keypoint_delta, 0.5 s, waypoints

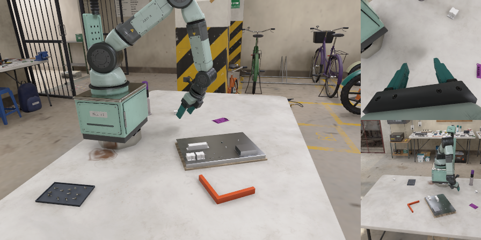R 10 411 1108, -41 83 37, 67 0 74, 65. Camera 1271, -1 37 93, 100 2 0

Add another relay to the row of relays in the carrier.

R473495627546524440498525453
